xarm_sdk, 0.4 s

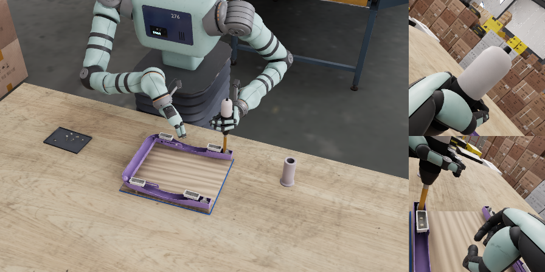R 378 172 118, -15 21 -97, 72 69 4, 3, tips 15 28 90, 15 51 92, 6 36 62. L 357 274 183, 71 -70 3, -70 -71 3, 0, tips 13 -31 102, 17 -37 103, 4 -36 101. Base. Camera 1477 688 1132, -71 -28 -64, -37 93 1
right.set_servo_cartesian([378.0, 172.1, 117.9, 177.5, -15.0, 134.5])
right.set_gripper_position(28)
right.move_thumb(14.8, 28.3, 90.2)
right.move_index(15.0, 50.7, 91.7)
right.move_middle(5.5, 36.4, 62.2)
left.set_servo_cartesian([357.3, 274.0, 183.0, 52.5, -87.6, 82.7])
left.set_gripper_position(0)
left.move_thumb(12.6, -31.2, 101.8)
left.move_index(17.0, -36.6, 103.1)
left.move_middle(3.5, -35.5, 100.9)
base.move(0.0, 0.0, 0.0)

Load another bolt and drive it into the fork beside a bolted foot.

right.set_servo_cartesian([377.9, 172.0, 118.1, 177.5, -15.0, 134.5])
right.move_thumb(14.8, 28.3, 90.3)
right.move_index(14.5, 51.2, 92.1)
right.move_middle(4.7, 36.4, 62.2)
left.set_servo_cartesian([356.9, 274.3, 181.3, 58.0, -87.8, 77.3])
left.move_thumb(18.4, -49.0, 94.9)
left.move_index(15.2, -16.3, 90.0)
left.move_middle(3.7, -35.2, 100.9)
